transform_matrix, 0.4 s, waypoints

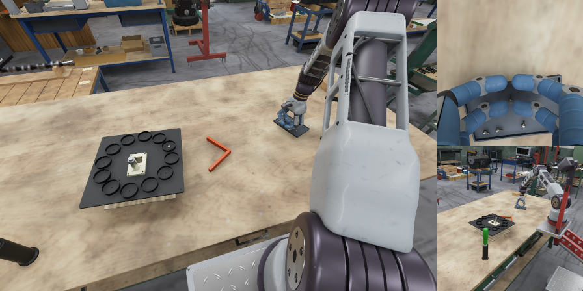R 838 -324 20, -4 14 -99, 97 25 0, 5, tips 18 -11 131, 18 10 131, -18 10 131, -18 -10 131. Base. Head -16 48. Camera 290 168 614, 64 -18 -74, -27 -96 0
matrix: -0.249 0.968 -0.035 0.838 0.958 0.252 0.137 -0.324 0.141 0.000 -0.990 0.020; gripper: 0.005; thumb: 0.018 -0.011 0.131; index: 0.018 0.010 0.131; middle: -0.018 0.010 0.131; ring: -0.018 -0.010 0.131
base: 0.000 0.000 0.000
head: -0.277 0.838

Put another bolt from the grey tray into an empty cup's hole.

matrix: -0.250 0.968 -0.035 0.838 0.958 0.252 0.136 -0.327 0.140 0.001 -0.990 0.018; thumb: 0.018 -0.010 0.130; index: 0.018 0.011 0.131; middle: -0.018 0.010 0.130
